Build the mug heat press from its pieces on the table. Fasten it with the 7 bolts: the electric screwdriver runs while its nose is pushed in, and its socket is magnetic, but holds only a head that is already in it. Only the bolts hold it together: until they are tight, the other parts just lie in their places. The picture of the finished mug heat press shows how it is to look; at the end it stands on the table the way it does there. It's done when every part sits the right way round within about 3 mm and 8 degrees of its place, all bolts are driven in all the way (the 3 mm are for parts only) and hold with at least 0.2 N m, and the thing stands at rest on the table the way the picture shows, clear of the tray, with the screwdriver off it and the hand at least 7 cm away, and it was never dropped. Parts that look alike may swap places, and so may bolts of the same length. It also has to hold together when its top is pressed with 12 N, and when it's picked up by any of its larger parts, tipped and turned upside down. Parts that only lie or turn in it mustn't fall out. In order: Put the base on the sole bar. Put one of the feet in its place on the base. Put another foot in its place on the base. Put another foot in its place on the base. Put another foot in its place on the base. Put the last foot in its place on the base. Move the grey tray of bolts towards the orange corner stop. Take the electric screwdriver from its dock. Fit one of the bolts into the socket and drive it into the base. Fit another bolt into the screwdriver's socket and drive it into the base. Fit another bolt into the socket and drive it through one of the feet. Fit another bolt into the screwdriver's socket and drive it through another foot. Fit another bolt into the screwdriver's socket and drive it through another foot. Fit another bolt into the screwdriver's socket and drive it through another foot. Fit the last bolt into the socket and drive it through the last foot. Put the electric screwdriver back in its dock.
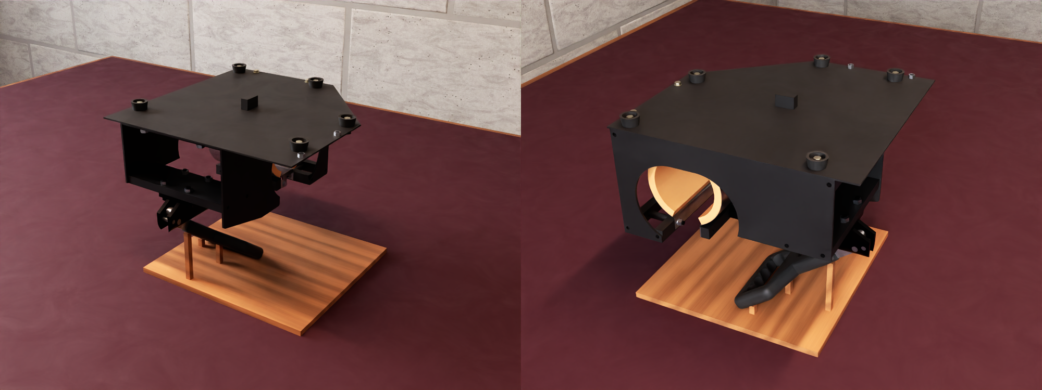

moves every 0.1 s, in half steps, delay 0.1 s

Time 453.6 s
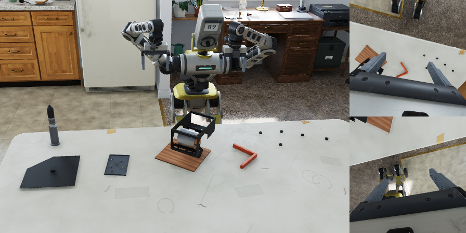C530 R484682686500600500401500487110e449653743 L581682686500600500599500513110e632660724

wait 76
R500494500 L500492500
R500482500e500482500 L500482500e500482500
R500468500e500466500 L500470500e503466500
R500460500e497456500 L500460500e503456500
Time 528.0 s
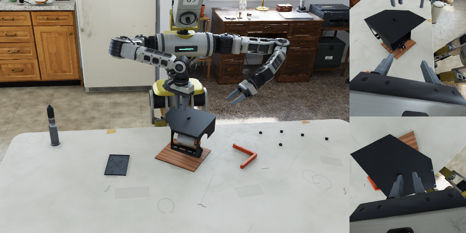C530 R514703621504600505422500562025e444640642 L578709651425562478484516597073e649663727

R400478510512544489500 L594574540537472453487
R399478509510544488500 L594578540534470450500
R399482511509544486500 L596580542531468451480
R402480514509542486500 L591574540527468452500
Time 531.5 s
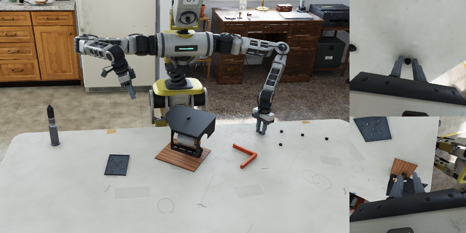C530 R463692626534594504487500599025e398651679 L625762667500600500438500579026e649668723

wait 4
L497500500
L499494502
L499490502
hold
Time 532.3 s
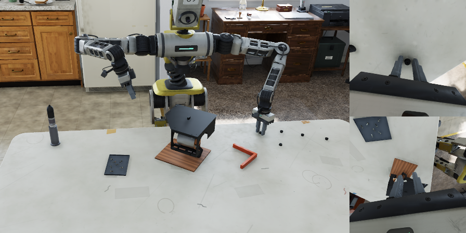C530 R463692626534594504487500599025e398651679 L624762667500600500438500579026e649668723

hold
L500500500500500500474
hold
hold
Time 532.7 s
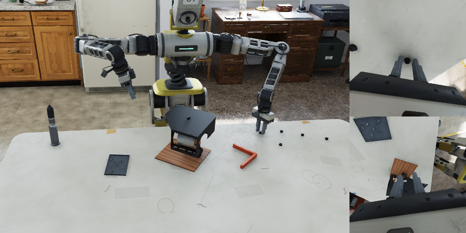C530 R463692626534594504487500599025e398651679 L624761667500600500438500579018e649668724

hold
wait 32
R503500500501502498500 L500498500
R513498500504506493500 L500486500
R526494501509514486500 L497472497499498502500
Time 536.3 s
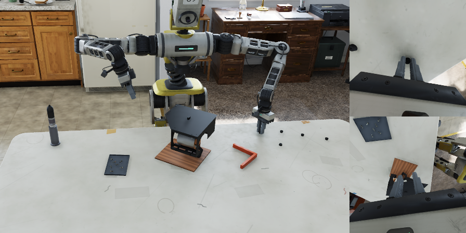C530 R463692626534594504488500599025e398651679 L624761668500600500438500579014e649668724

R541490501514522478500 L484460494499496507500
R557486501520530467500 L466450487500494516500
R574482499530538458500 L444444479498490527500
R587480500540544450500 L428440471497484534500
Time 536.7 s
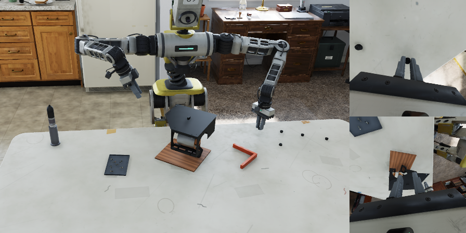C530 R471690626550587507502491600025e399652678 L621753666494600499436497577014e649666726

R598476499549544445500 L417436464499482541500
R605470497557542441500 L410430461499482544500e500490482
R609468495563538441500 L409428460501484545500
R608468497565530442500 L410428458503484547500
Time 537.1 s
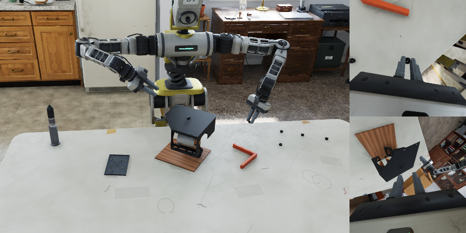C530 R492685626581557512522452585025e400654675 L604739659467594496430479569014e649664724

R602472500565522445500 L411428459505484546500
R592474499560516451500 L414424459505484546500
R581482500548508462500e533530455 L413424461507484545500e494498466
R568488503533504473500 L413424461507486545500
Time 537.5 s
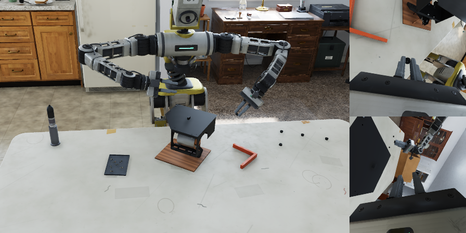C530 R513679626598516513507413549025e406659666 L585723650438578493434454560014e649664718

R553492503517502483500 L413426463508488546500
R534496503506500492500 L413426466510488547500
R517498501501500498500 L416422463511488546500e488508458
L417422462511490546500
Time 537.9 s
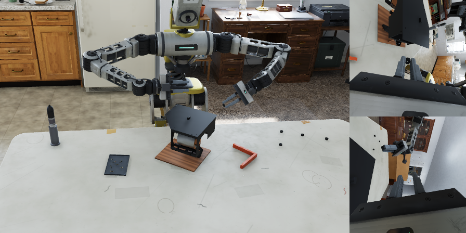C530 R525677626599500513496406534025e412664659 L566707642416554490449430550014e647665710

L417422462511492546500
L416424463511494546500
L422424465511496543500
L428430468512496539500
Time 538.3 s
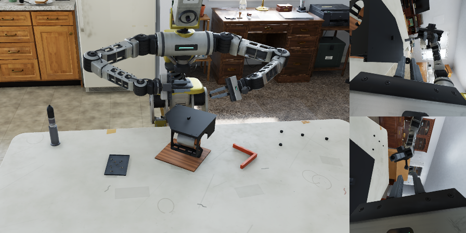C530 R526677626599500513496406534025e412664659 L548690634404524488473413541014e642669699

L437448476508498531500e473522454
Re500498500 L445466482505500522500
L458480488502500513500e479514472
Re501492498 L470490495500498506500
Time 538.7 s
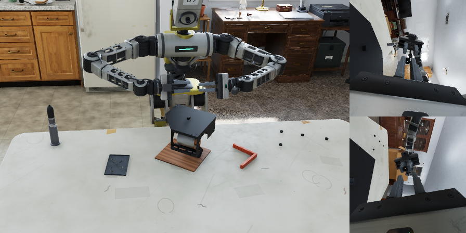C530 R525677626599500513496406534025e412664659 L534678628401502488494406534014e636674689

L483500499
L494498500500500500500
hold
hold
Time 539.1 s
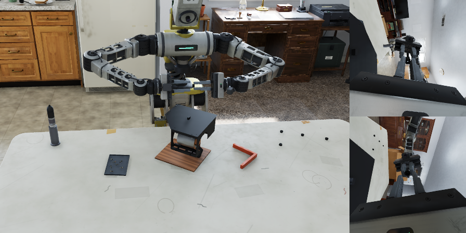C530 R525677626599500513496406534025e412663659 L530677627401500487496406534014e634675686

hold
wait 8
R506500502
R513500506
R516500509
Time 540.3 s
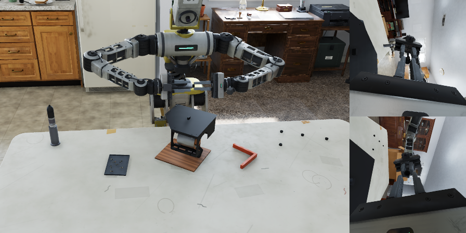C530 R526677627599500513496406534025e412663658 L530677627401500487496406534014e634675687

R516500506
R515502504
R513502503
R510502501
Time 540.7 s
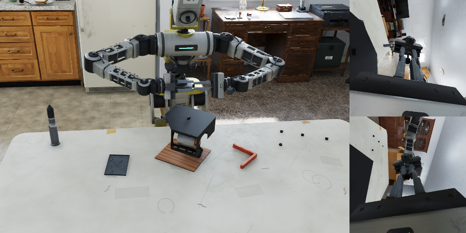C530 R530677628599500513496406534025e414664657 L530677627401500487496406534014e634675687

hold
hold
R502500501
R502500501500500500475
hold
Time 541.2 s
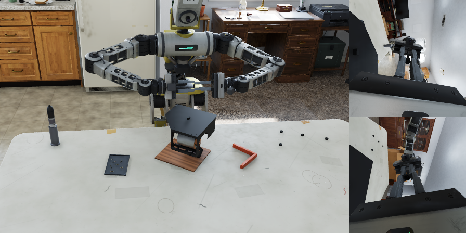C530 R530677628599500513496406534025e414664656 L530677627401500487496406534014e634675687

hold
hold
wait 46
L497500500500500500514
L497500500500500500512
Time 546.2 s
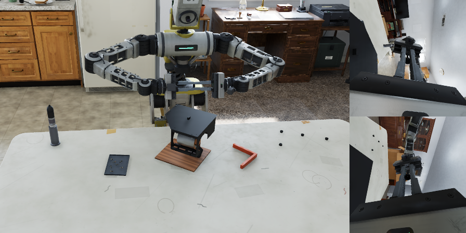C530 R530677628599500513496406534015e414664656 L530677627401500487496406534016e634675687

hold
hold
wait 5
L507500501
L519500503
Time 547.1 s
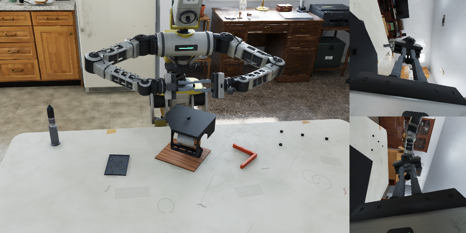C530 R530677628599500513496406534015e414664656 L530677627401500487496406534026e634675687

R493502499 L540502505
R483504496497500503500 L556508511501500496500
R478512486483500514500 L574522518500500484500
R478520476466496528500 L583538526501502474500
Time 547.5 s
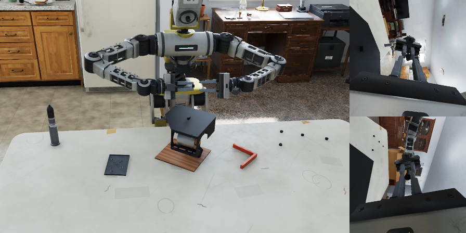C530 R529678628599501513497406535015e413664657 L538678629401501487495406534026e638674692

R482528469448490543500 L591552532501502467500
R483534462439486553500 L594560537501502462500
R478538458435478558500e537416481 L594564540501502459500
R475540455436470561500 L593564542501502459500e519472561
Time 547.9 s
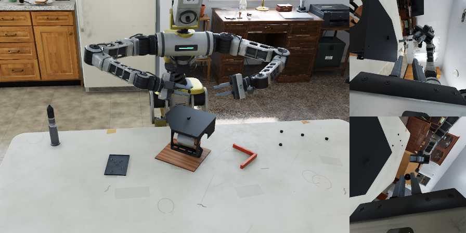C530 R525683621593533513517426565015e415653656 L557688635404524488474410533026e645668705

R473542451440464562500e559428474 L596562542502502457500
R472542450444458563500 L597560543502502457500
R472542453450452562500 L600564543504502459500
R472534456456446562500 L601562541502504460500
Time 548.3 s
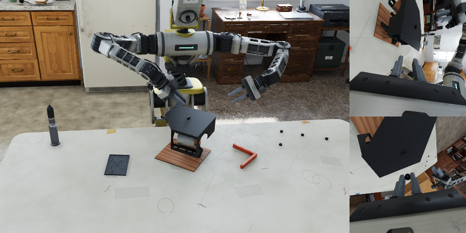C530 R519692611565575510519472594015e427637650 L577702644415552489447421533026e648664718

R470534459466442563500e593462474 L601564538502504460500
R470534459473444561500 L600564537502504457500
R474536465480450554500 L598562538502502457500
R479536475488460542500 L596560542504502459500
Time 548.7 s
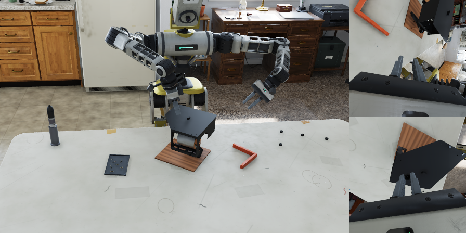C530 R512699602522597503483500599015e446630645 L599715653434575492427440533026e649662727

R489534485495476525500 L597560540504504459500
R495528493498488512500 L598558536504504459500
R498516499 L601556535504504459500
R500506500 L601554538504504459500
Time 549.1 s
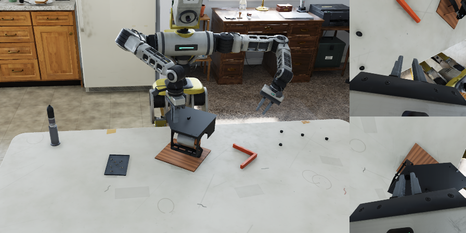C530 R509706598500600500463500593015e456631642 L620728662460591495413464534026e649661734

L598552538505504460500
L591548535504504464500
L578548532503502469500
L559548526502502476500
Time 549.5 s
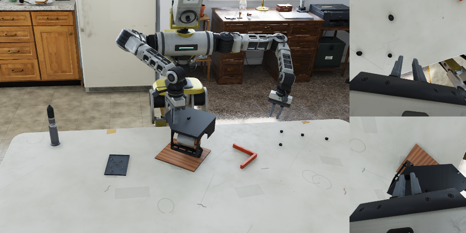C530 R509707598500600500463500593015e456631642 L641739670487599499407489536026e649660738

L537542515502502486500
L518534507501500493500
L506518502
hold
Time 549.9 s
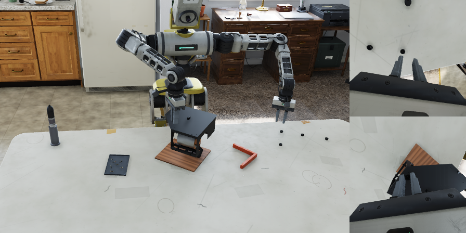C530 R509707598500600500463500593015e456631642 L650748673499600500407499536026e649661738

hold
hold
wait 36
R502504501 L503504497
R503514503 L508516494
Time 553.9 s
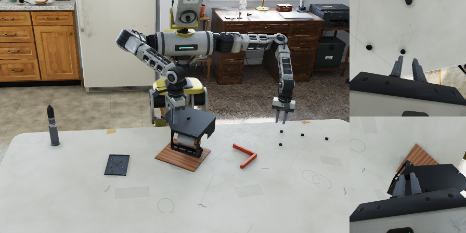C530 R509707598500600500463500593015e456631642 L650749674500600500407500536026e649661738

R505524504 L512528492
R503524503 L513538490
R502520501 L512542492
R502516501 L510538495
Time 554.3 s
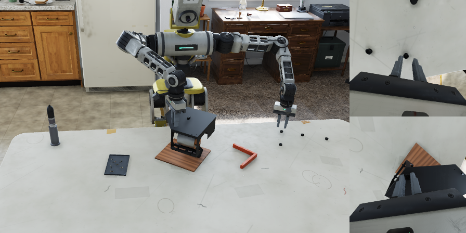C530 R510711598500600500463500593015e456633641 L653755672500600500407500536026e649663734

R502512501e495514496 L506528500
R500508500 L503516500
R497504500 L500508500
Re496508499
